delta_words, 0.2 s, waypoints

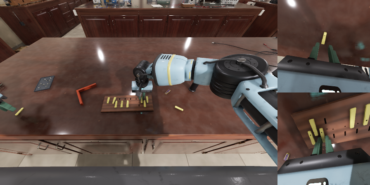R 17 478 363, 0 100 0, -100 0 -2, 12. L -703 447 260, 0 100 0, 100 0 -5, 30. Base. Head 0 50. Camera 503, 0 77 64, 100 0 0

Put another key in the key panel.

R right 0 tipaway 0 close 3 L right 0 B500500500
